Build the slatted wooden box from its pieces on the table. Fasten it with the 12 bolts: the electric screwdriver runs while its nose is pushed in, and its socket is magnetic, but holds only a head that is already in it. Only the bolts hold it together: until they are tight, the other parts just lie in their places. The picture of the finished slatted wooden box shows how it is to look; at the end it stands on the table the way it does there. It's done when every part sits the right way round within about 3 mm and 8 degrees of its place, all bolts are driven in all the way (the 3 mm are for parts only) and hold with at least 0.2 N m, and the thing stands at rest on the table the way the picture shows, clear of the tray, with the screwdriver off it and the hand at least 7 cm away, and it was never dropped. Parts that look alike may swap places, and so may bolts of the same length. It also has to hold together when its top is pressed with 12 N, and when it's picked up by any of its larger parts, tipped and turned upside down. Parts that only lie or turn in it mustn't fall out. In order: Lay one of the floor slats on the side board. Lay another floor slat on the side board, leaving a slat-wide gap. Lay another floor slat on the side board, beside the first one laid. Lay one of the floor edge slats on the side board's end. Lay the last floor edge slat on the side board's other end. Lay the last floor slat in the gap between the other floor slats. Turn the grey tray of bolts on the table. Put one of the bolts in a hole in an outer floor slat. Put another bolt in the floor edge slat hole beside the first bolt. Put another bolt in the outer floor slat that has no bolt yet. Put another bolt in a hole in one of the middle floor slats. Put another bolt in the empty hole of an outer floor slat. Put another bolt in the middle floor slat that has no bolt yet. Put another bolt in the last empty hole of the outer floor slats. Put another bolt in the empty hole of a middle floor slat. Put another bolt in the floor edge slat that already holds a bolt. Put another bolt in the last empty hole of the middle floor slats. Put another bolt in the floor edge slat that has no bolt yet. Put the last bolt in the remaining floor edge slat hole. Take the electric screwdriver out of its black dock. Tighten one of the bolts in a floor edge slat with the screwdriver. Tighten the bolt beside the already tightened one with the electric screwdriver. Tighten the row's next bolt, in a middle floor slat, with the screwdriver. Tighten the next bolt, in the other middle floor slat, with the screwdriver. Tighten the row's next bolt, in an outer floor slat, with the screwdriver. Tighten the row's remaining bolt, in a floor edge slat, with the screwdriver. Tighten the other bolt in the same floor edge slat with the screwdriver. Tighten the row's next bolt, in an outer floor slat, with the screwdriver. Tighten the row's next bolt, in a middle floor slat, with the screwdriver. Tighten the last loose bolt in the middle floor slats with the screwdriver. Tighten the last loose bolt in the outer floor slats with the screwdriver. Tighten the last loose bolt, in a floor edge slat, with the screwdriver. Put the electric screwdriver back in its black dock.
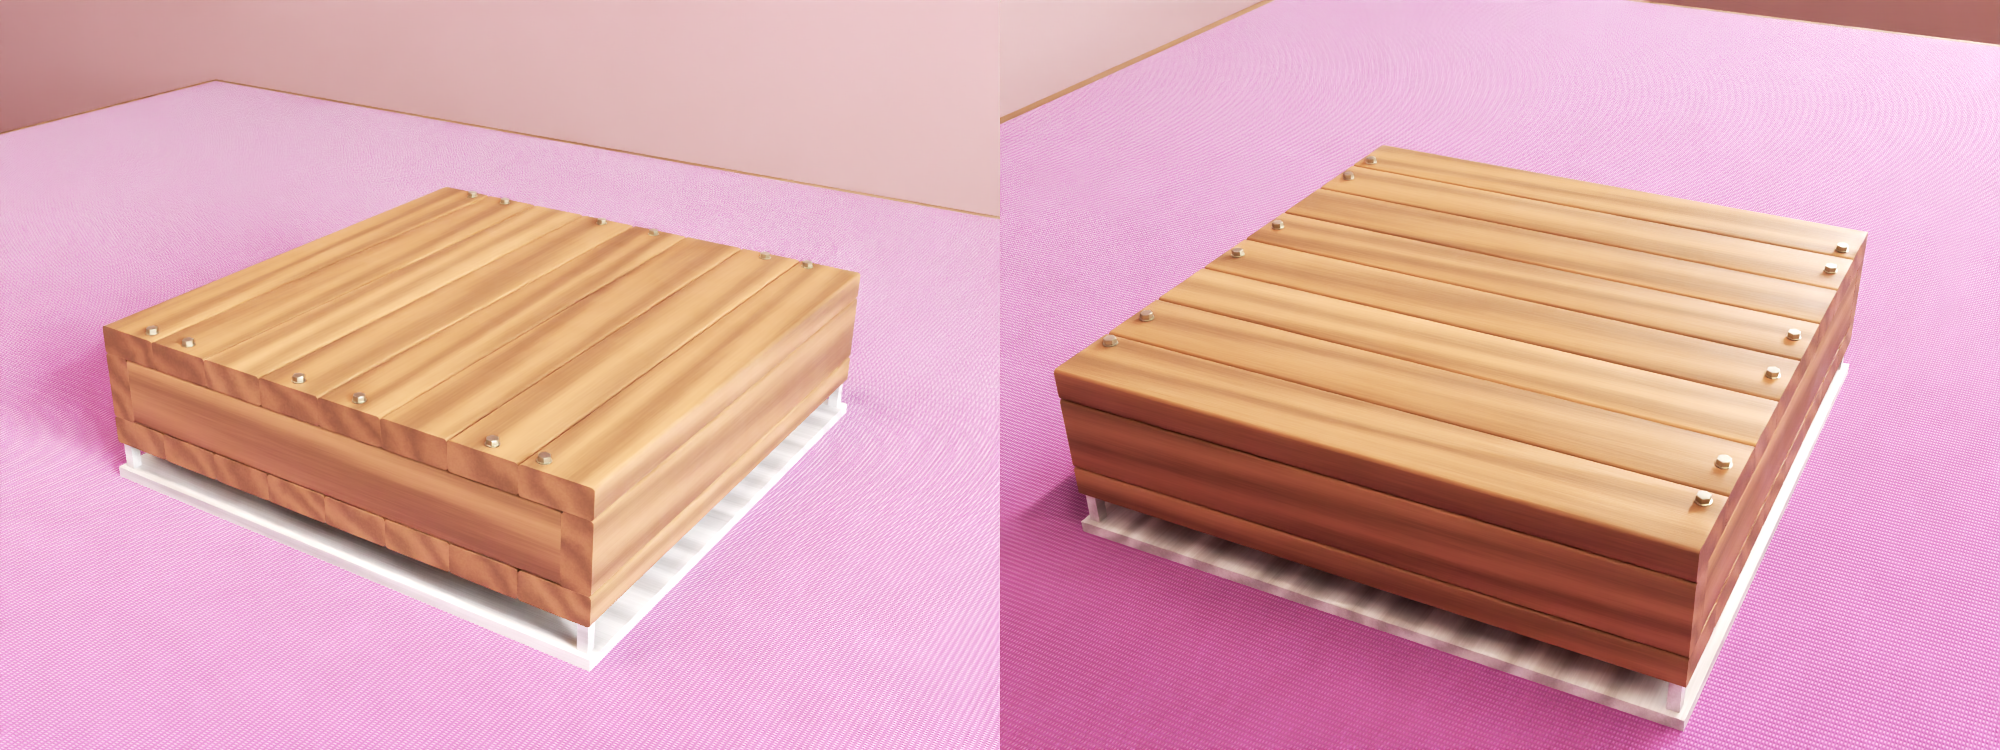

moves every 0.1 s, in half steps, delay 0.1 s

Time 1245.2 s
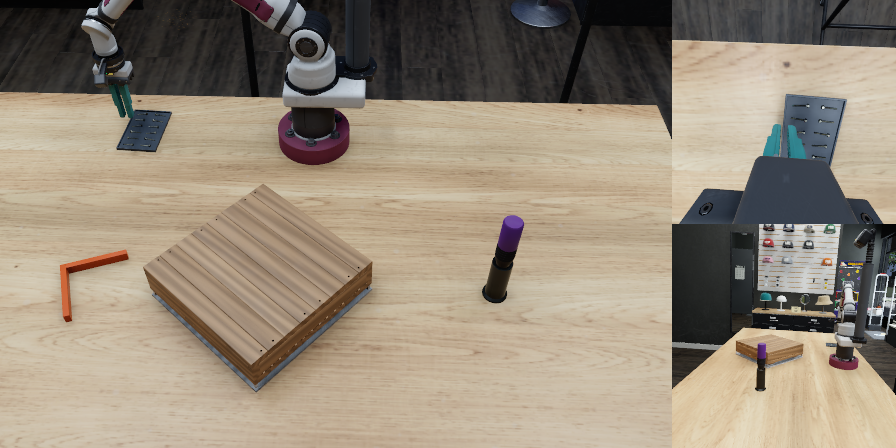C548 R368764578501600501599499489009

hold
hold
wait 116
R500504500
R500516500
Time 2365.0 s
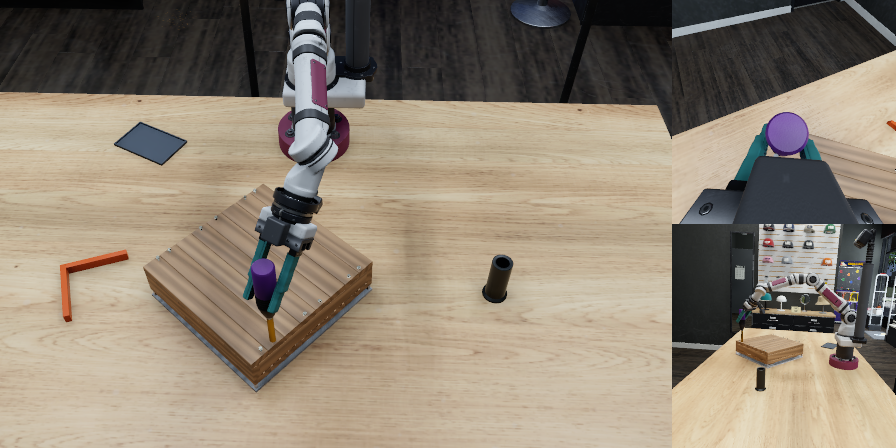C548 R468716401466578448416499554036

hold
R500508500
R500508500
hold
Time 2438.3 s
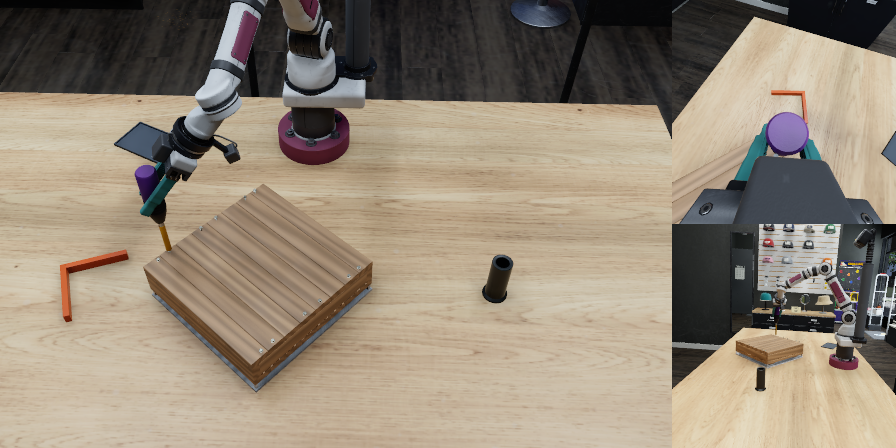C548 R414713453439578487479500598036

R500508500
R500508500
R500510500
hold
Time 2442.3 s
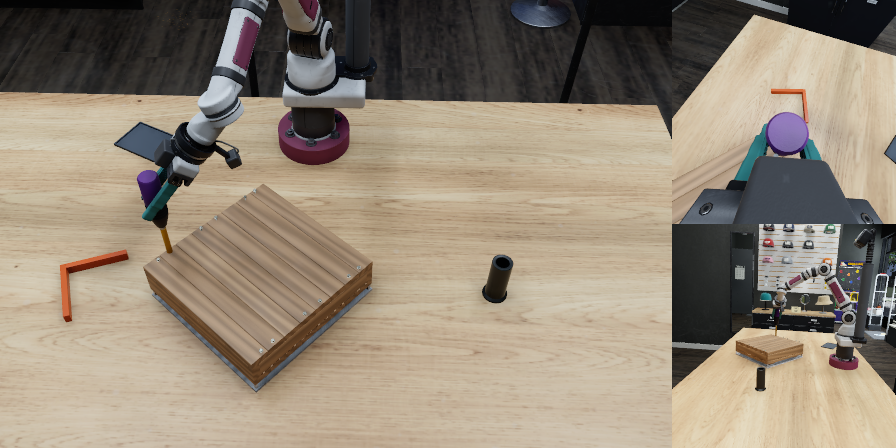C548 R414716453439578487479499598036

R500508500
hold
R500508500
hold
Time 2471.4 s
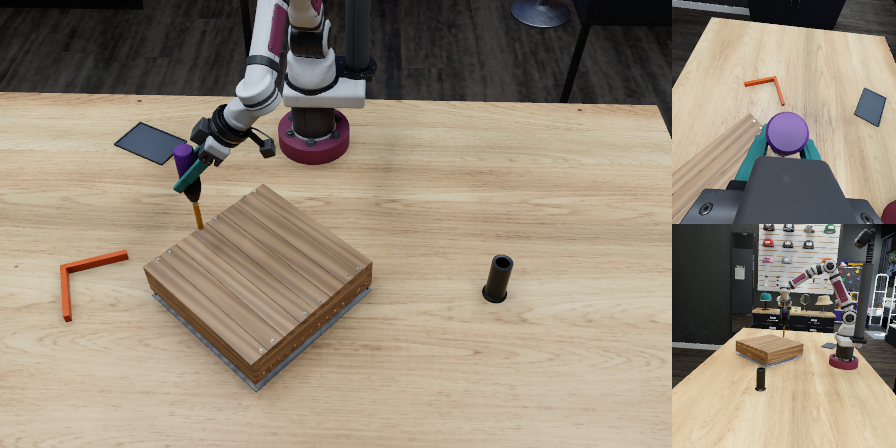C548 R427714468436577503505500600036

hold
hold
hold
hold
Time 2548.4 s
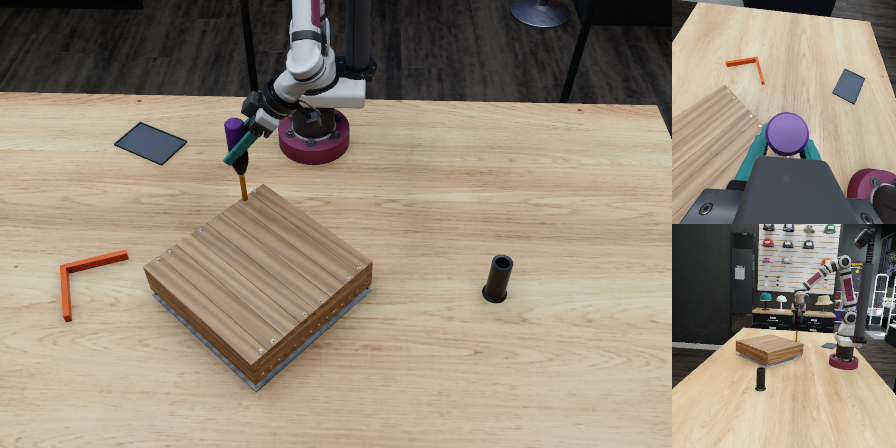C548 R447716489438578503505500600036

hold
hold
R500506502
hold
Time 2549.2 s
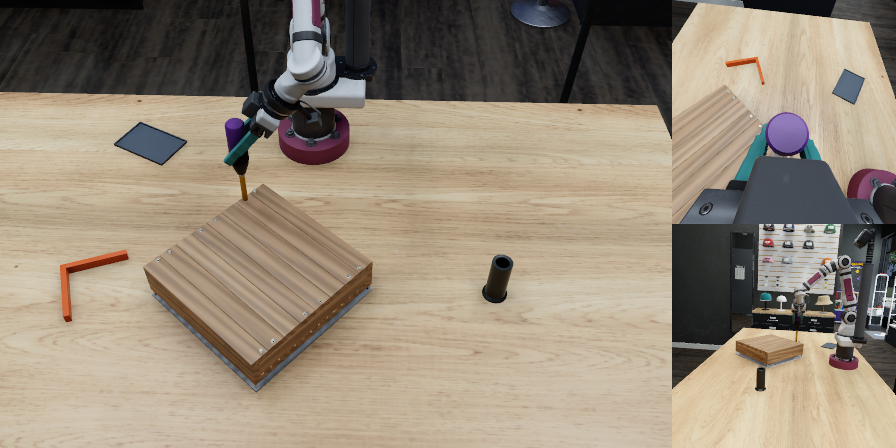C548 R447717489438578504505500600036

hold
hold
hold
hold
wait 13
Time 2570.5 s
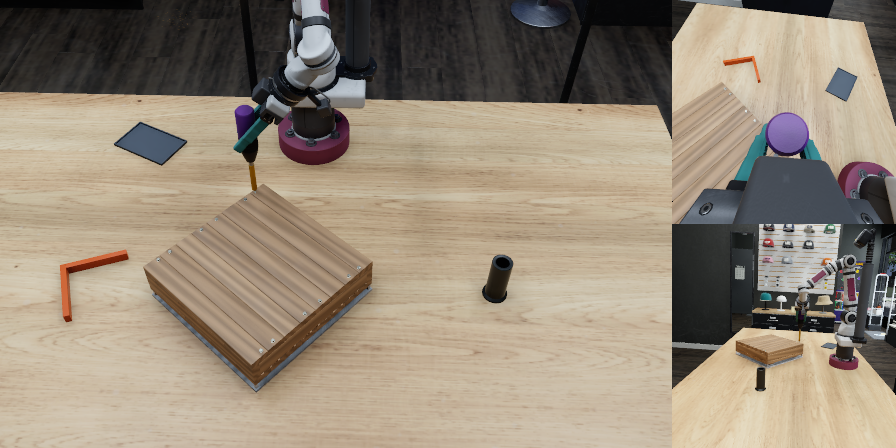C548 R451713493438578504505500600036

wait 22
R502502498
hold
R500502500
R500502500
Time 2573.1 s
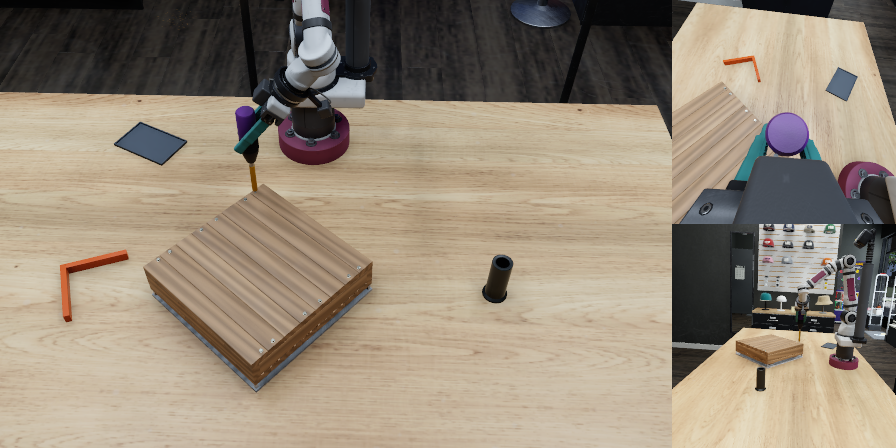C548 R452713493438578504505499600036

R500502500
hold
hold
hold
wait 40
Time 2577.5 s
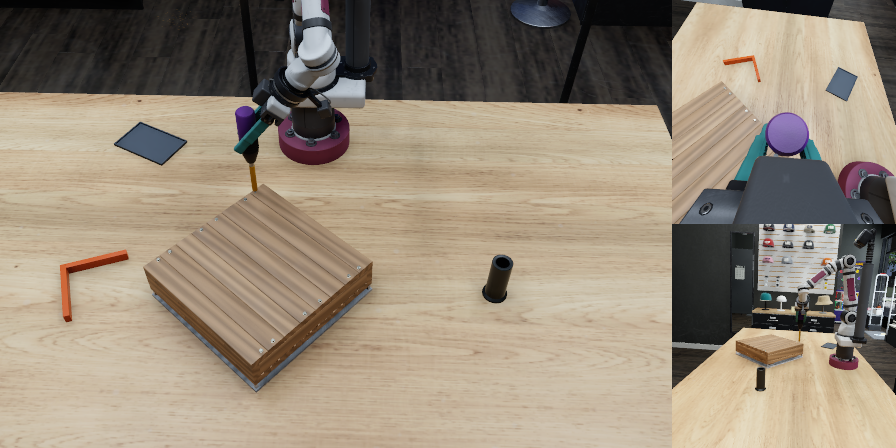C548 R452713493438578504505499600036

hold
hold
R500498500498500500500
hold
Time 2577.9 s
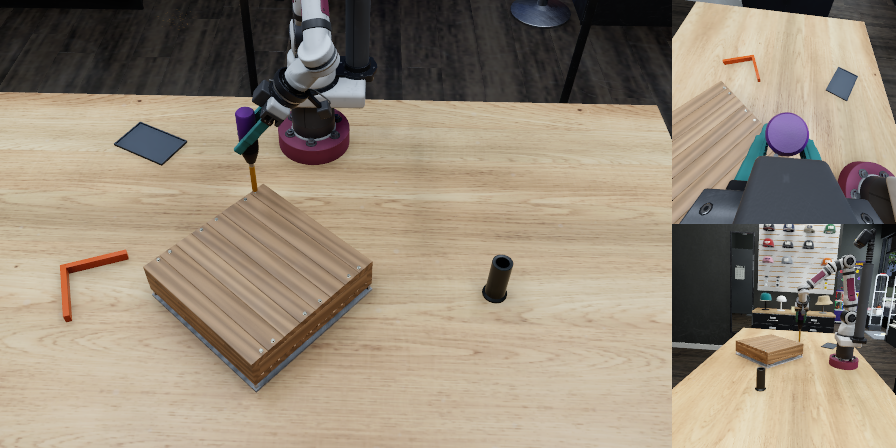C548 R452714493438578504505499600036

hold
hold
hold
hold
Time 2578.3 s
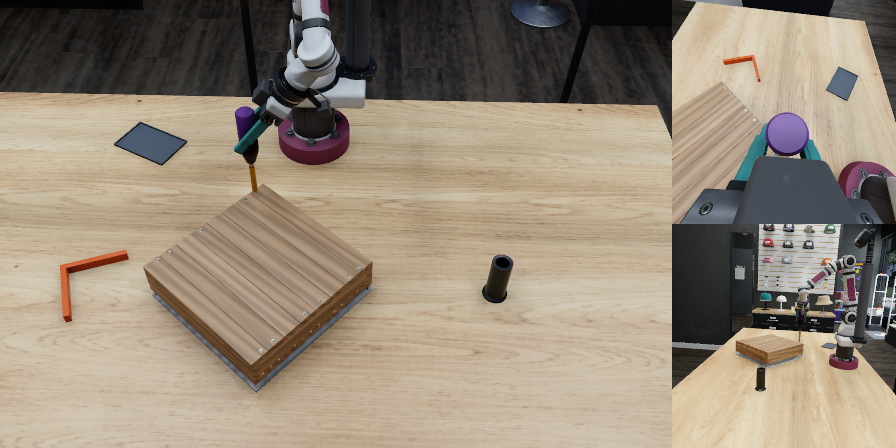C548 R451714493438578504505500600036

hold
hold
hold
hold
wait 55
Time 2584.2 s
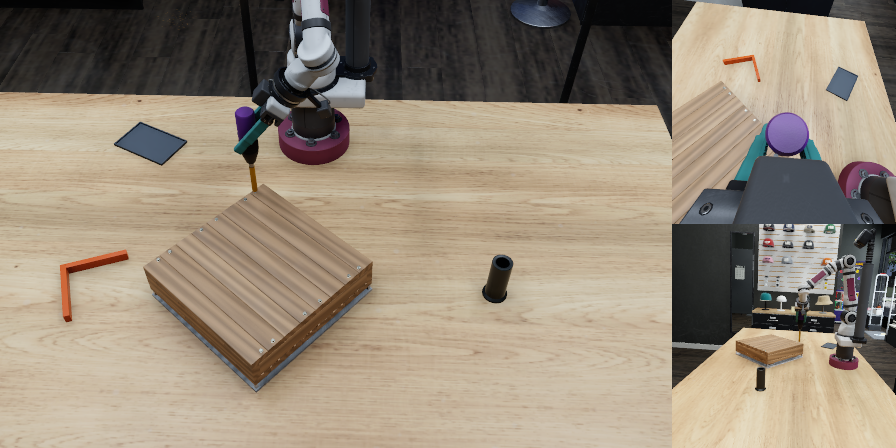C548 R451714493438578504505500600036

hold
hold
hold
hold
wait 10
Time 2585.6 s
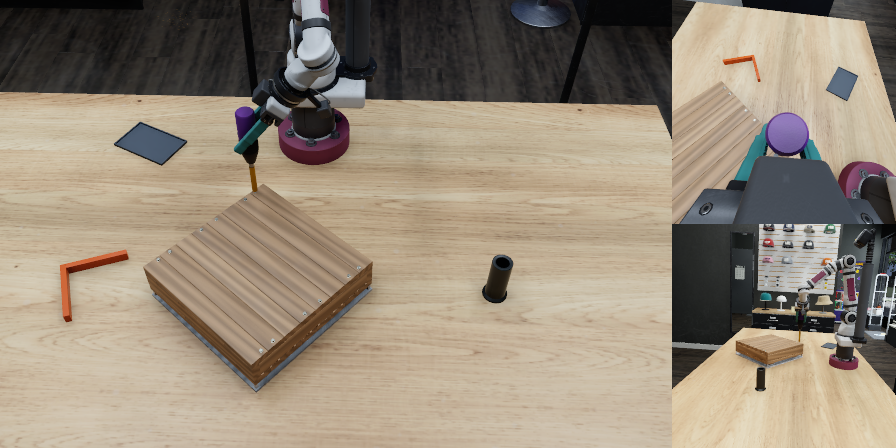C548 R451714493438578504505500600036

hold
hold
hold
hold
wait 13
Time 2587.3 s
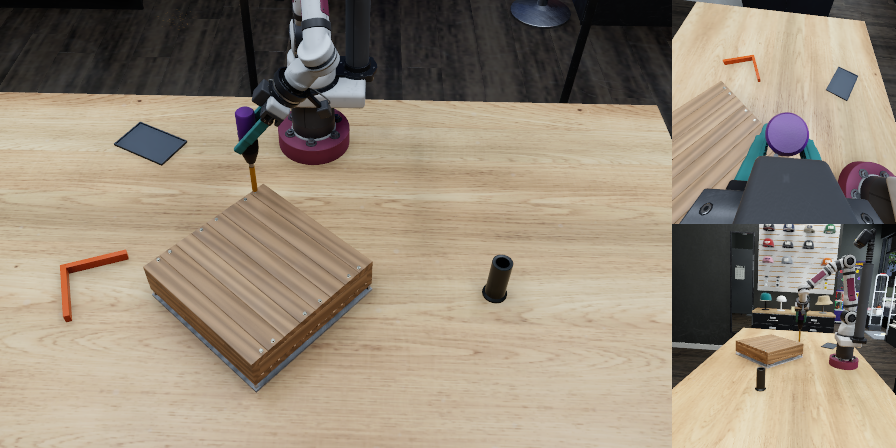C548 R451714493438578504505500600036

hold
hold
hold
hold
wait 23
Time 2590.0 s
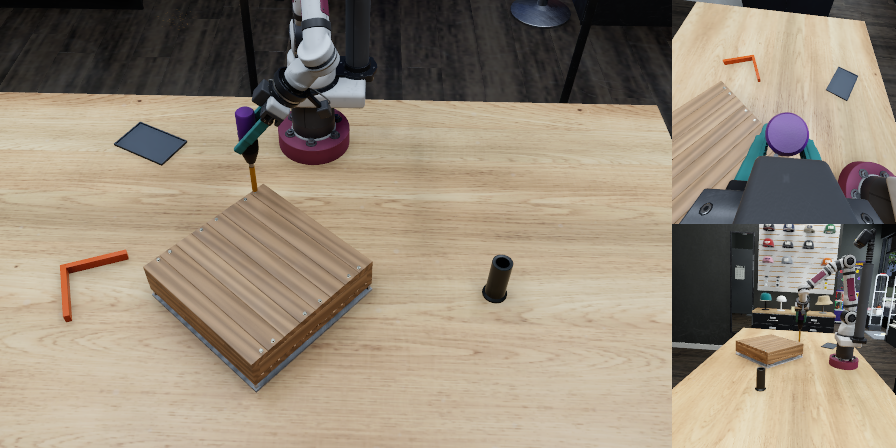C548 R451714493438578504505500600036

hold
hold
hold
hold
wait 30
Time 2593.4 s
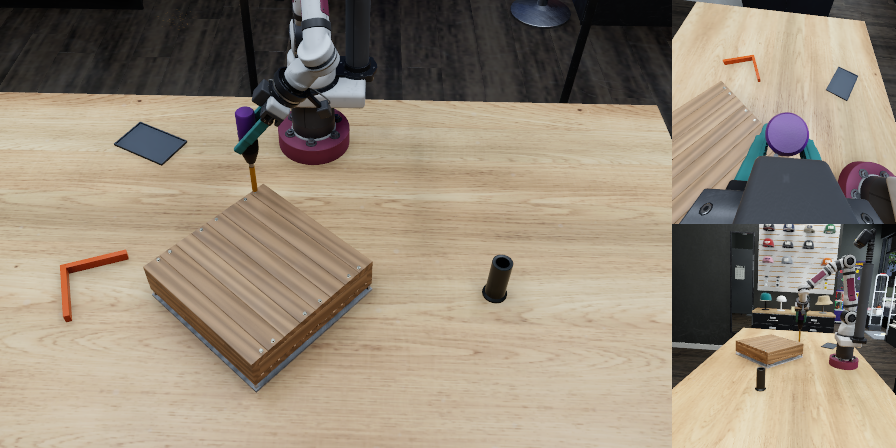C548 R451714493438578504505500600036

hold
hold
hold
hold
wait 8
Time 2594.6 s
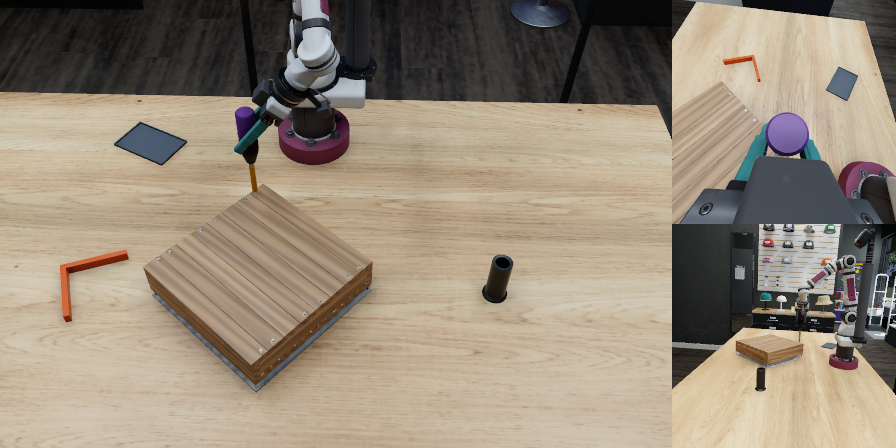C548 R451714493438578504505500600036

hold
hold
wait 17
R500500500
hold
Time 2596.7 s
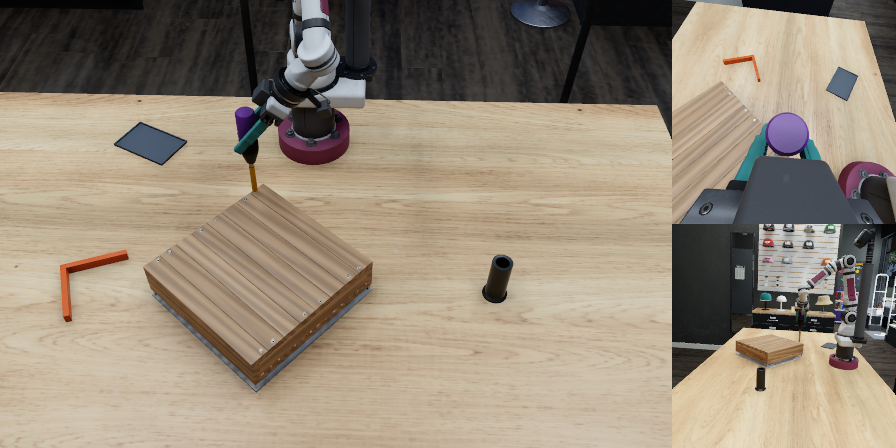C548 R451714493438578504505500600036

R500498500
hold
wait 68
R500500500
hold
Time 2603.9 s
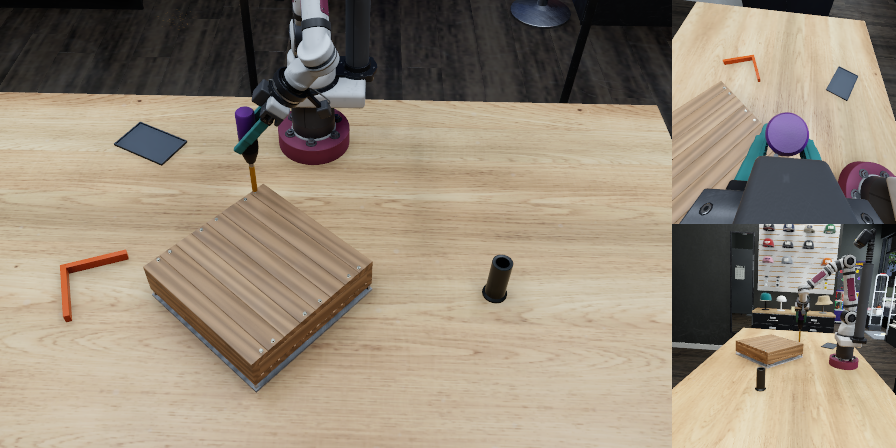C548 R451714493438579503505500600036

R500502500
R500504500
R500506500
R500506500
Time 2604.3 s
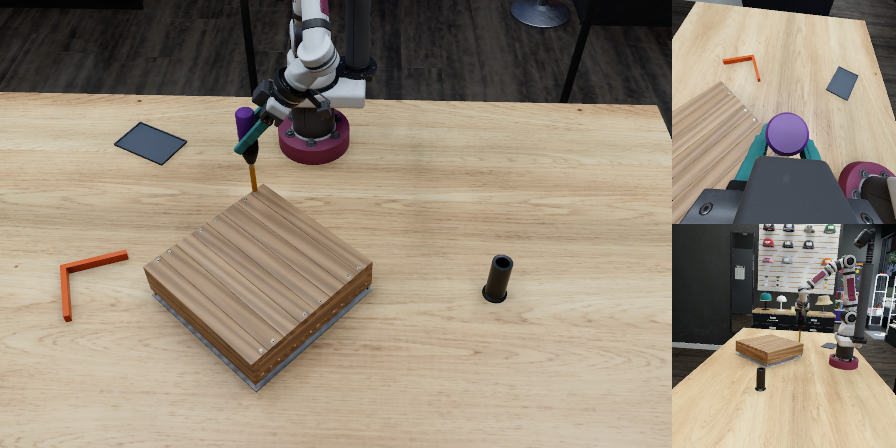C548 R451714494438578503505500600036

hold
R500506500
hold
hold
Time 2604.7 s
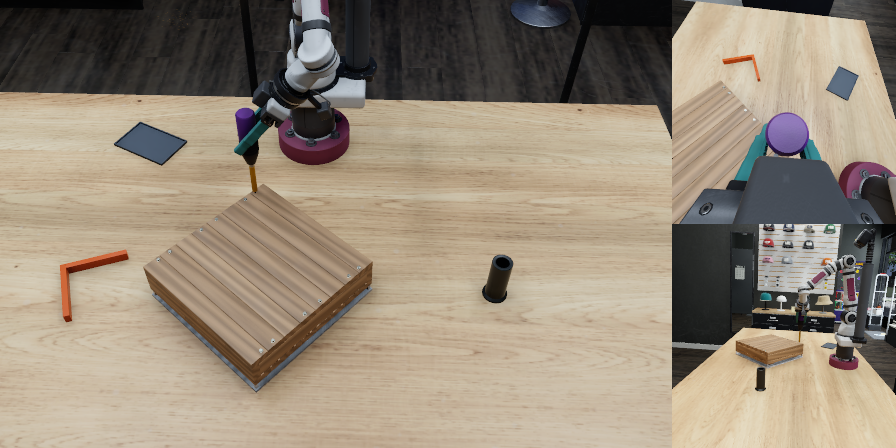C548 R451715494438578503505500600036

hold
hold
R500506500
hold
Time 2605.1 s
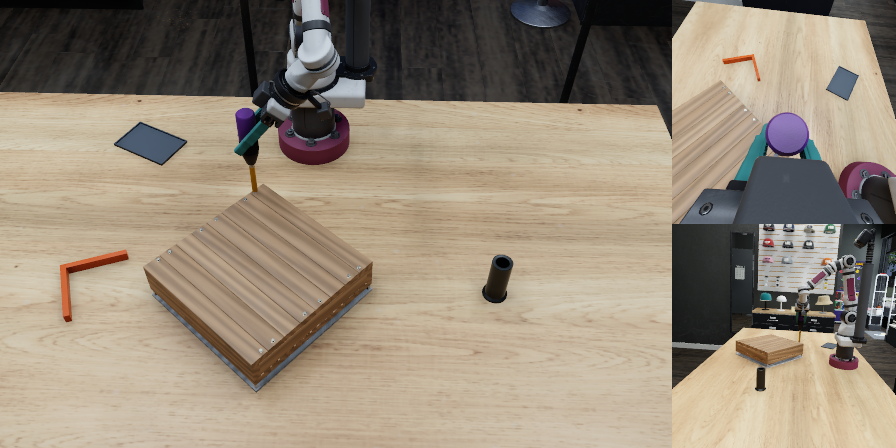C548 R451715494438578503505500600036

hold
hold
R500506500
hold
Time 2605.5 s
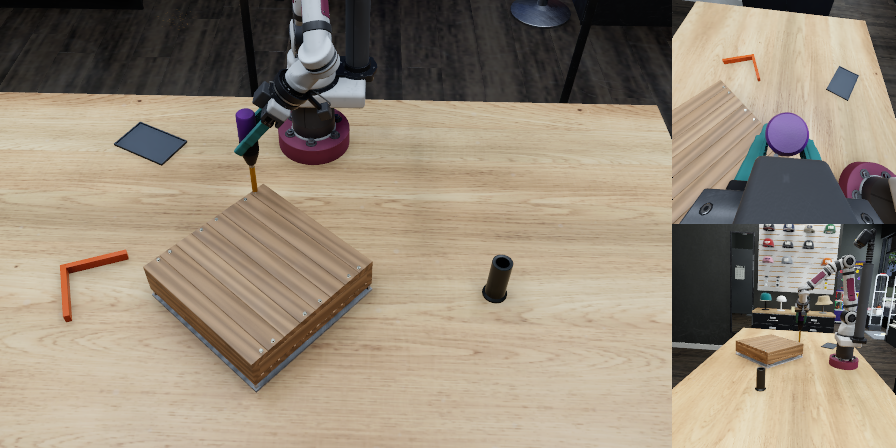C548 R452715494438578503505500600036

hold
hold
R500506500
hold
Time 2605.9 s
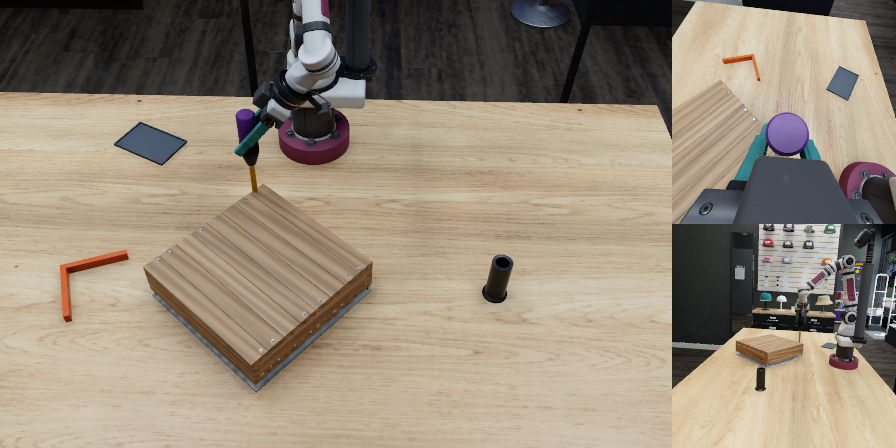C548 R452715494438578503505500600036

hold
R500506500
hold
hold
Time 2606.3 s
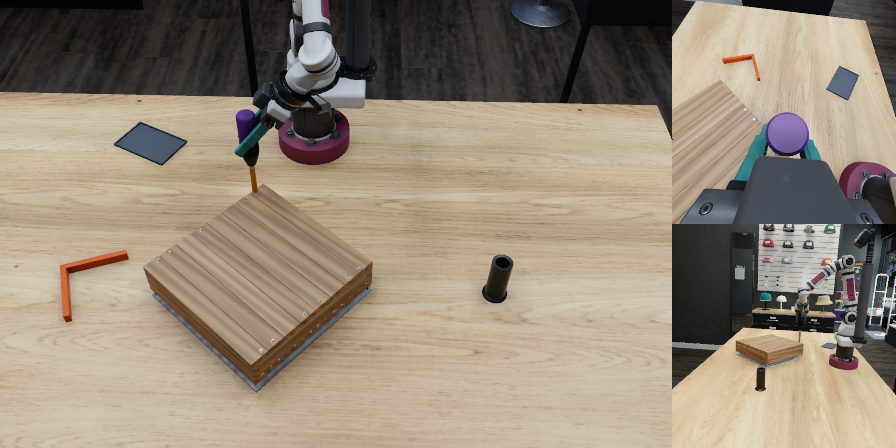C548 R452716493438578504505500600036

hold
hold
R500506500
hold
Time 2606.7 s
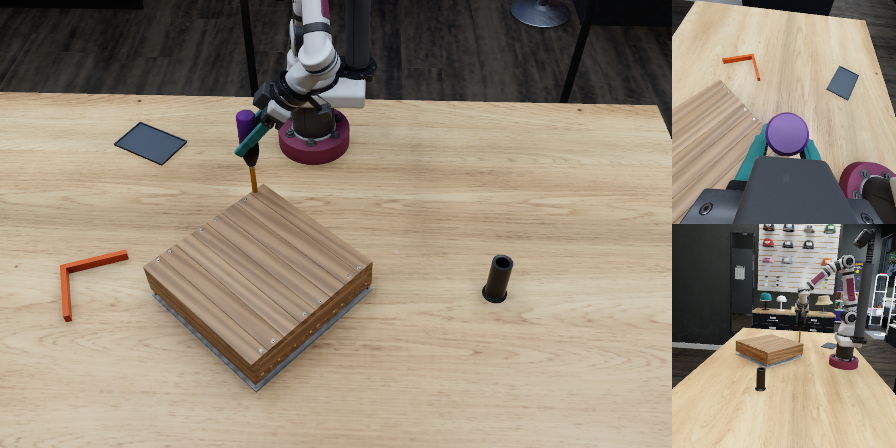C548 R452716493438578504505500600036

hold
R500506502
hold
hold
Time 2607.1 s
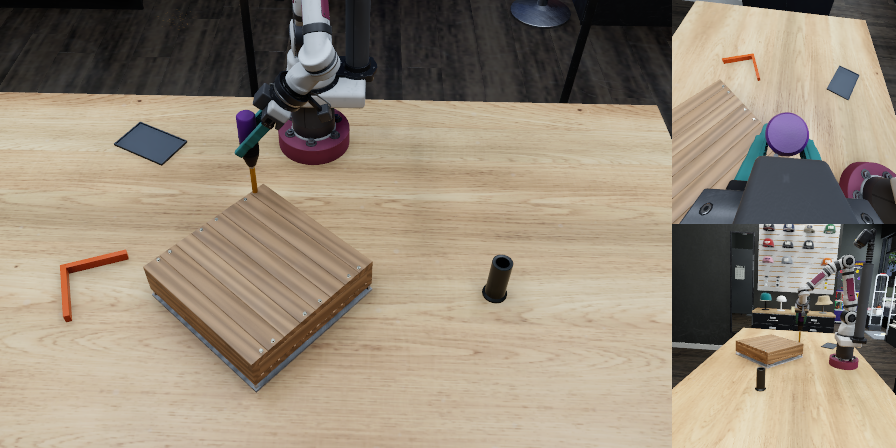C548 R452716494438578503505500600036

R500506500
hold
hold
R500506500
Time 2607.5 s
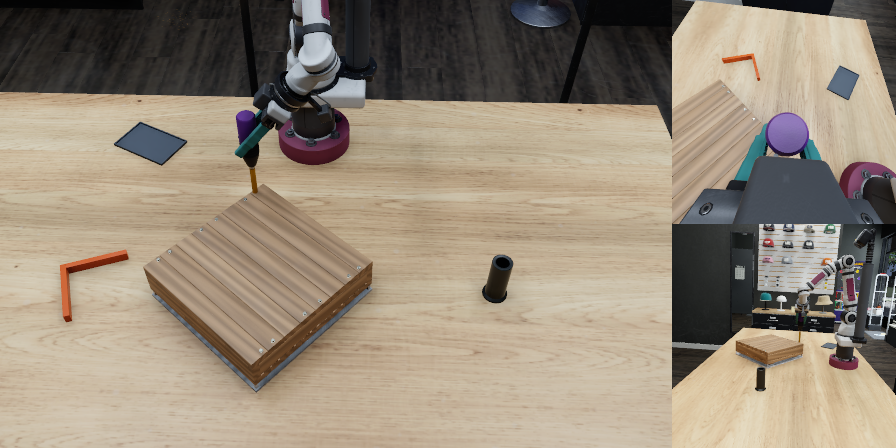C548 R452716494438578503505500600036

hold
R500506500
hold
R500506502
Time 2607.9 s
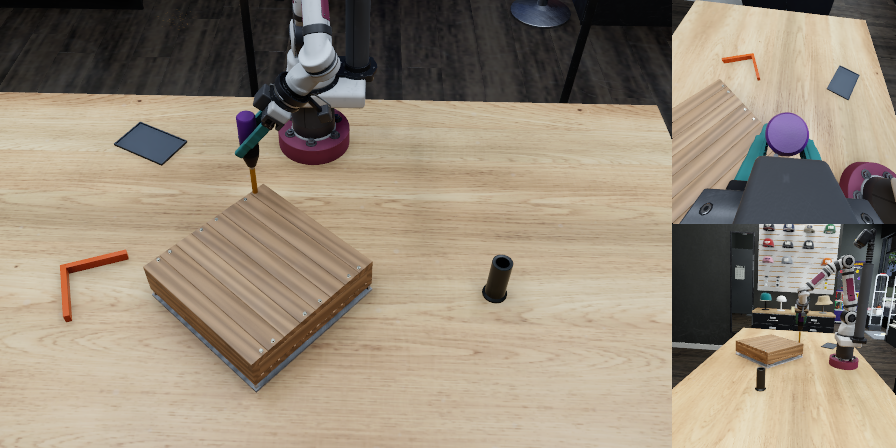C548 R452716493438578504505500600036

hold
R500506500
R500506500
hold
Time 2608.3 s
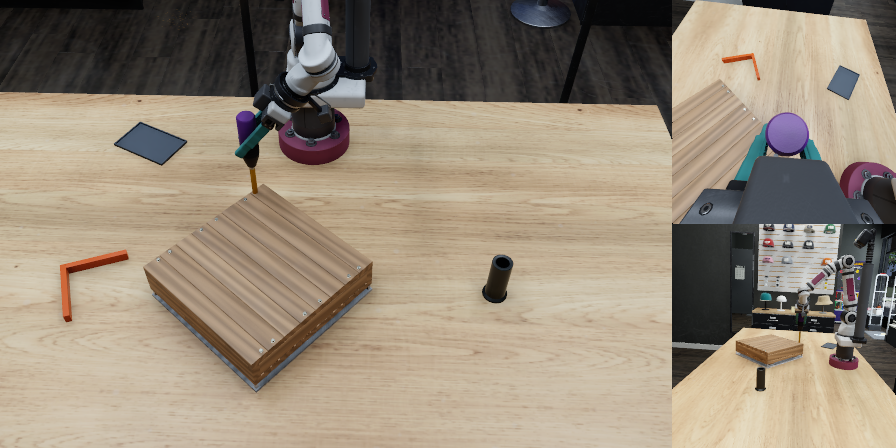C548 R452716493438578503505500600036

R500508502
hold
hold
hold
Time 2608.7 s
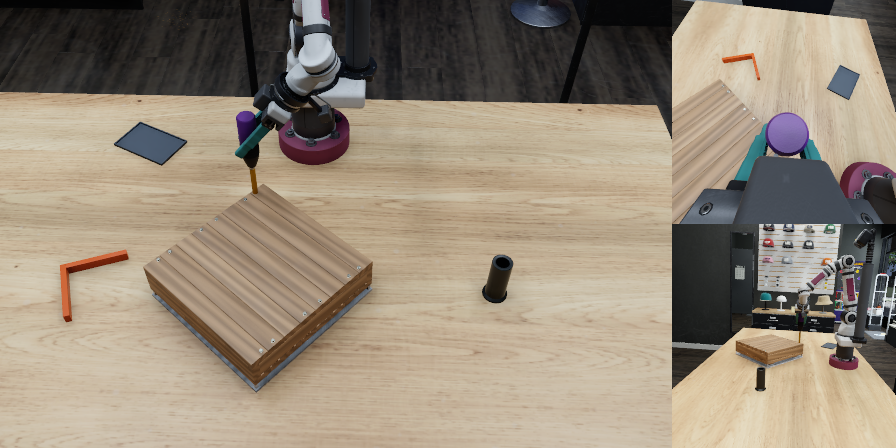C548 R452717494438578503505500600036

hold
R500508500
hold
hold
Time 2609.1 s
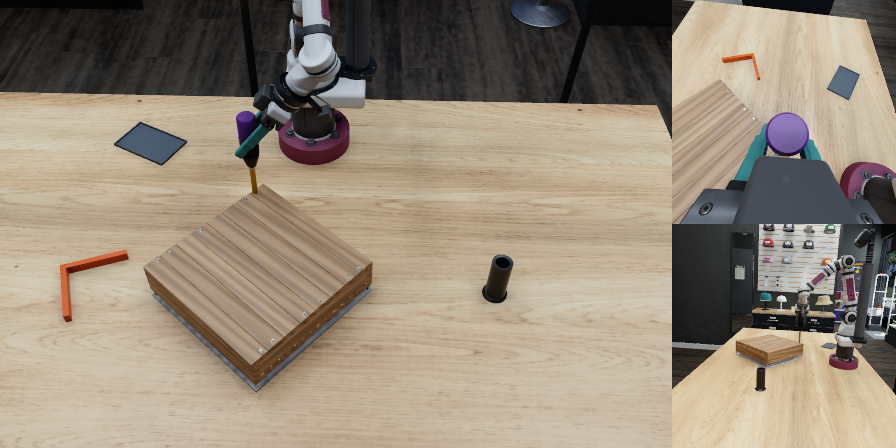C548 R452717494438578503505500600036

hold
hold
hold
hold
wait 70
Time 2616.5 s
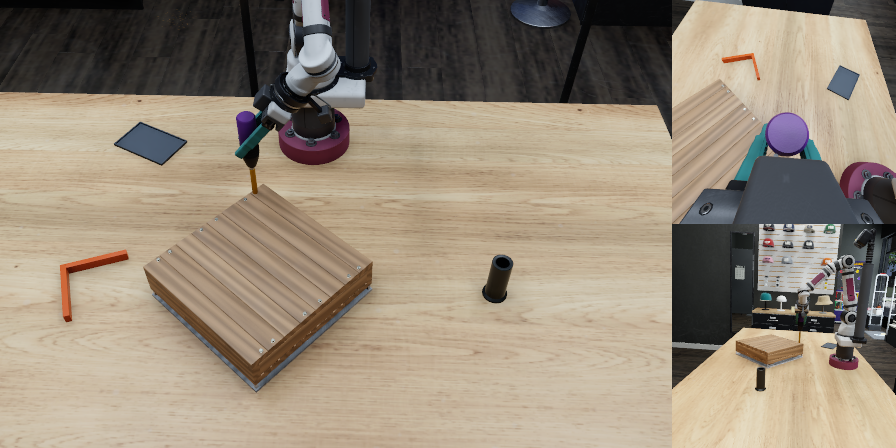C548 R452717494438578503505500600036

hold
hold
hold
hold
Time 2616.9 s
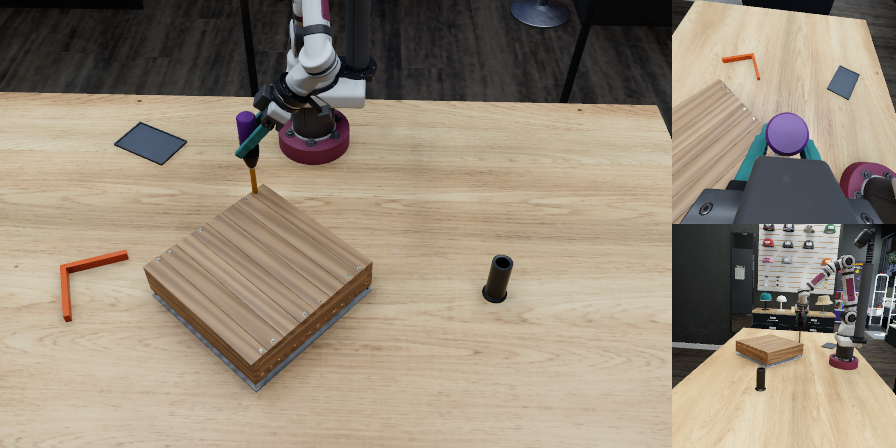C548 R452717494438578503505500600036

hold
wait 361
R500496502
R500480500
R516460493500494498500
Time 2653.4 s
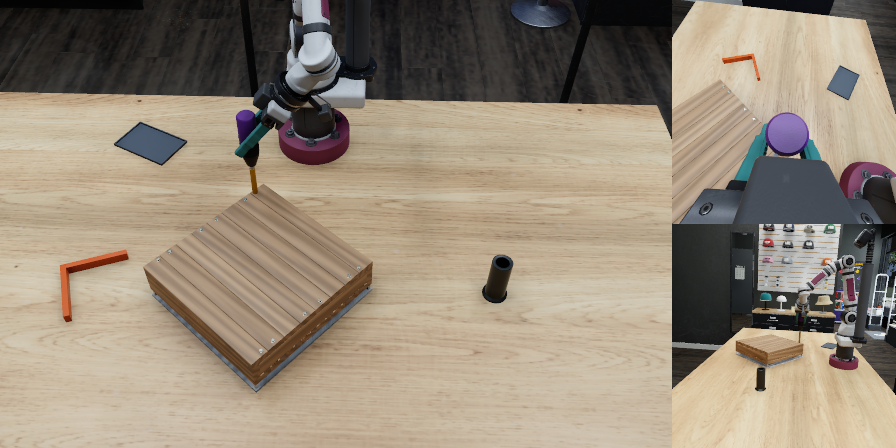C548 R452715494438578503505500600036

R538442482500488498500
R562442470500480498500
R582452460500472498500
R591464455500468498500
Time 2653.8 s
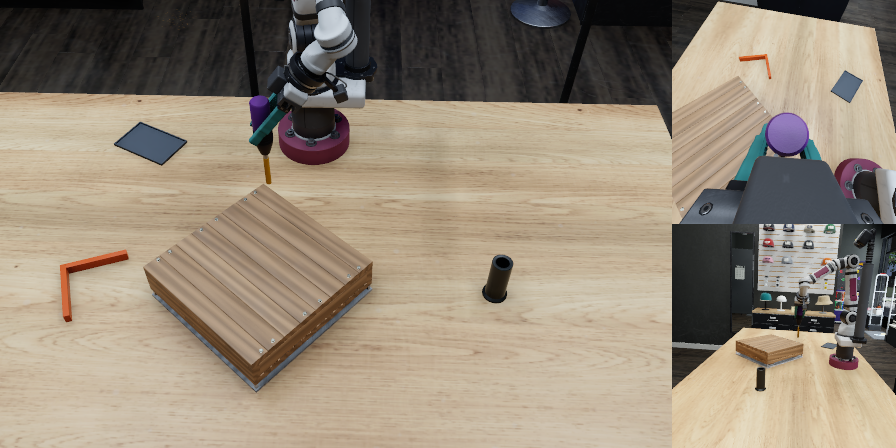C548 R462704489439579496494500600036

R595474454501468496500
R597480454501468496500
R597484454501468496500
R597486454501466496500
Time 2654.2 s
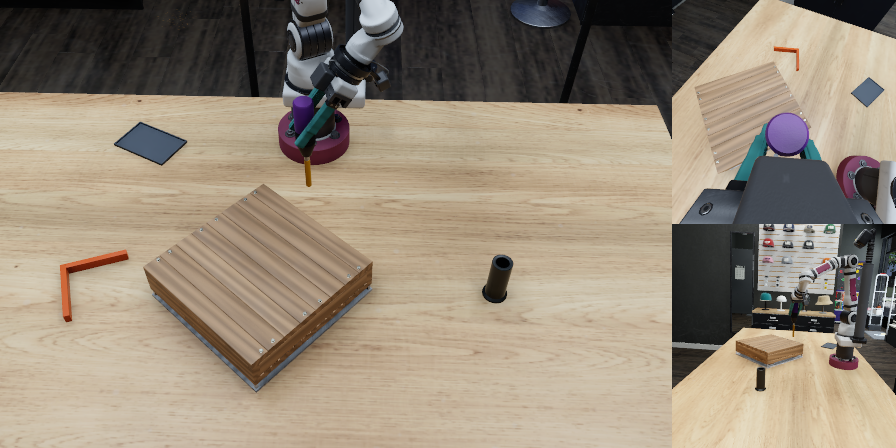C548 R482699479442580483470499595036

R597488454498464498500
R599492455498466498500
R601496455500466498500
R601498455500466498500
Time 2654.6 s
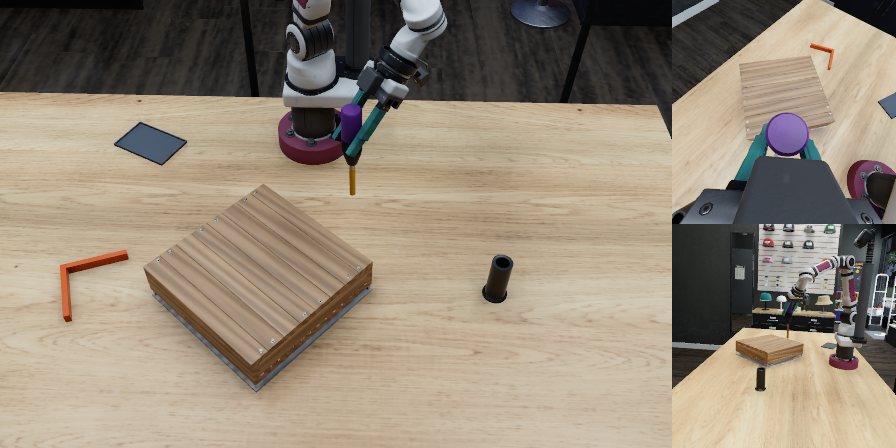C548 R504697469449580470448499585036

R601498455498464498500
R601498455498464498500
R603500457498466498500
R605504458498466500500
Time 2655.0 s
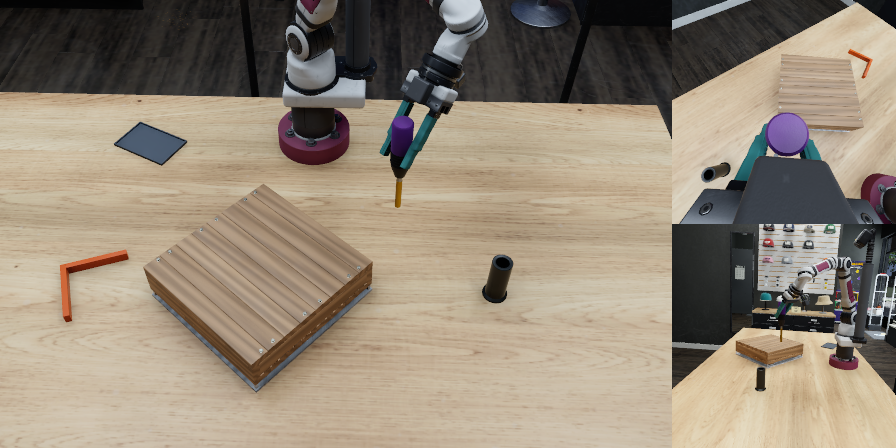C548 R525697460458581458428499570036

R605506458498464500500
R603510459498464498500
R605512460498464498500
R603516459496466499500
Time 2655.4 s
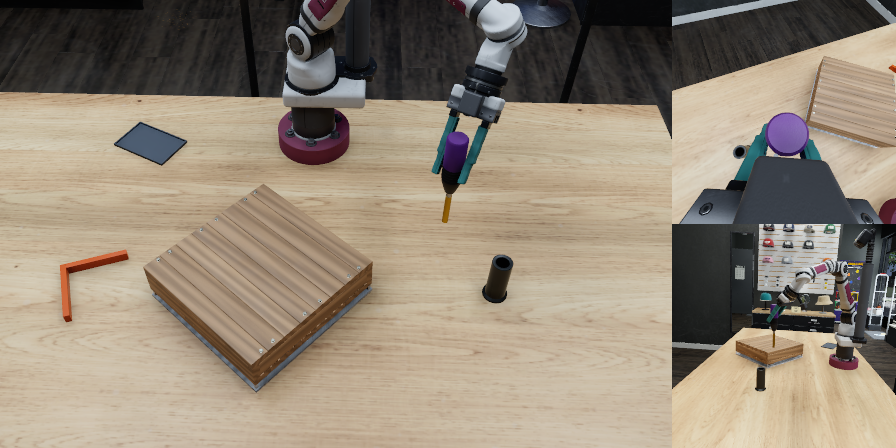C548 R548699451470580449413499550036

R602522461496466499500
R593532466496468499500
R580538471496472499500
R556538479498480500500
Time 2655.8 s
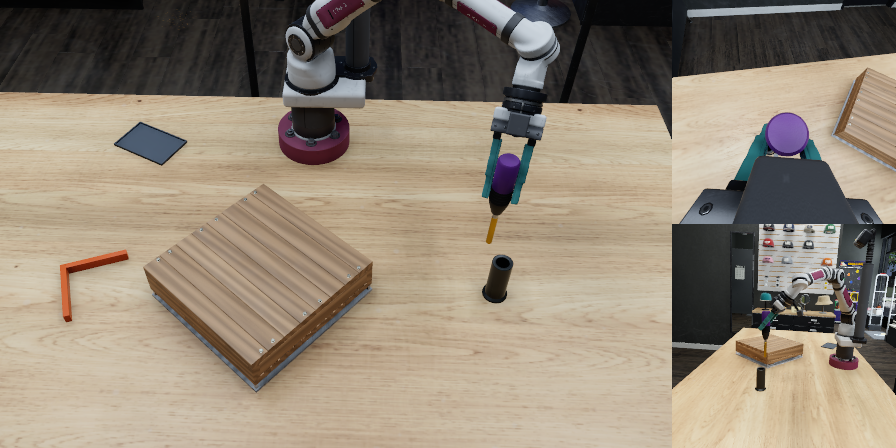C548 R568705443481579442404499529036

R530532489
R513520496500496498500
hold
hold
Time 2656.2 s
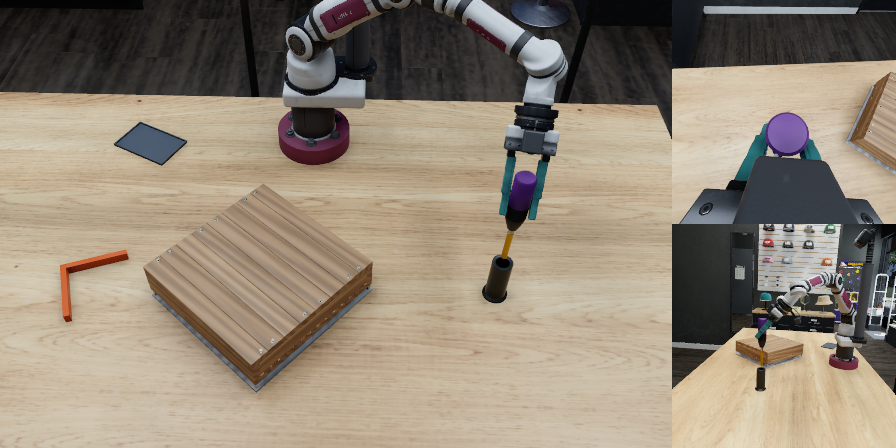C548 R574711441486579440403500523036

hold
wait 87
R500506500
R500518500
R500528500
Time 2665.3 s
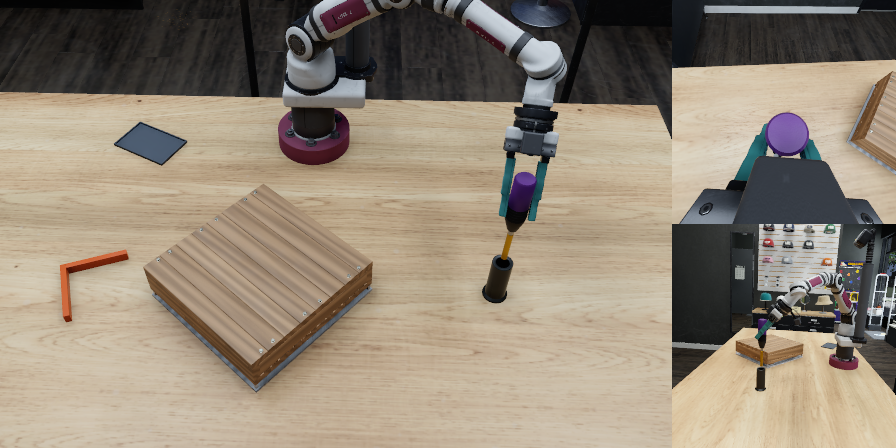C548 R574712441486579440403500523036

R500534500
R500540500
R500548502
R500552502
